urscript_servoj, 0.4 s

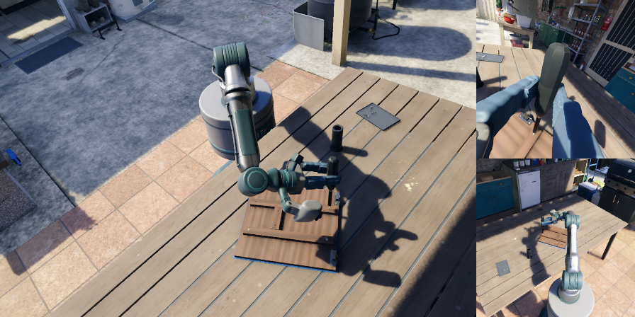R joints 39 52 71 73 84 57, 697 -229 956, 53 80 -30, 83 -55 0, 29. Torso joints 58. Base. Camera 1053 -800 1770, -57 40 -72, 69 71 -15
servoj([0.6738, 0.9034, 1.2441, 1.2675, 1.4741, 0.9881])
rq_move(173)
set_torso([0.058])
set_base([0.000, 0.000, 0.0000])

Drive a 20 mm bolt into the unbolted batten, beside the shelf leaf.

servoj([0.6735, 0.9147, 1.2427, 1.2687, 1.4721, 0.9794])
rq_move(255)
